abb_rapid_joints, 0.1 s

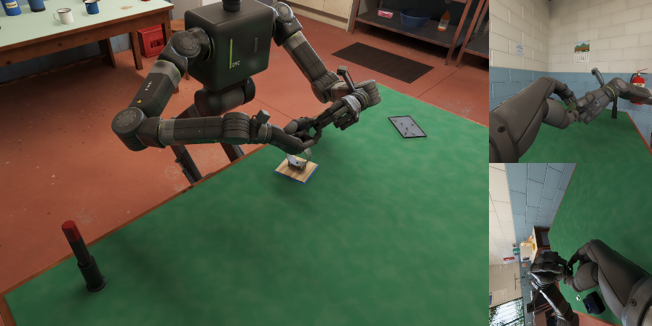R joints 53 60 -45 106 110 -36 89, 529 -147 279, 5 99 12, 77 4 -64, 8, tips 15 31 124, 15 65 125, 6 44 67, -10 42 60, -21 40 54. L joints 56 4 -31 75 100 -53 -19, 534 -133 284, -26 -86 -45, -56 51 -65, 17, tips 15 -32 124, 24 -64 125, 6 -64 125, -10 -42 60, -21 -40 54. Torso joints 246. Base. Camera 1007 -841 835, -57 52 -64, 67 74 0
T_ROB_R: MoveAbsJ [53.2,59.8,-45.1,105.7,110.3,-36.1,88.7], vmax, fine, tool0;
T_ROB_R: g_MoveTo 7.7;
T_ROB_R: Set_thumb [15.4,31.4,123.6];
T_ROB_R: Set_index [15.2,64.6,125.1];
T_ROB_R: Set_middle [6.5,43.6,67.2];
T_ROB_R: Set_ring [-10.0,41.6,60.1];
T_ROB_R: Set_little [-21.5,40.3,54.1];
T_ROB_L: MoveAbsJ [55.9,3.6,-31.5,75.1,100.5,-53.4,-19.3], vmax, fine, tool0;
T_ROB_L: g_MoveTo 17.2;
T_ROB_L: Set_thumb [15.3,-31.5,123.6];
T_ROB_L: Set_index [23.7,-63.6,125.4];
T_ROB_L: Set_middle [6.1,-63.8,124.8];
T_ROB_L: Set_ring [-9.9,-41.7,59.7];
T_ROB_L: Set_little [-21.4,-40.1,54.0];
Set_torso [246.1];
Set_base [0.0,0.0,0.0];

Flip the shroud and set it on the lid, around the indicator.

T_ROB_R: g_MoveTo 0.0;
T_ROB_R: Set_thumb [16.3,34.9,122.8];
T_ROB_R: Set_index [15.6,60.9,124.2];
T_ROB_R: Set_middle [6.4,43.7,67.2];
T_ROB_R: Set_ring [-10.0,41.7,60.0];
T_ROB_R: Set_little [-21.3,40.3,54.0];
T_ROB_L: g_MoveTo 2.2;
T_ROB_L: Set_thumb [15.3,-35.3,122.9];
T_ROB_L: Set_index [23.5,-61.3,124.3];
T_ROB_L: Set_middle [6.1,-62.8,124.5];
T_ROB_L: Set_ring [-10.0,-40.9,60.2];
T_ROB_L: Set_little [-21.3,-40.1,53.9];
Set_base [-0.1,-0.1,0.0];
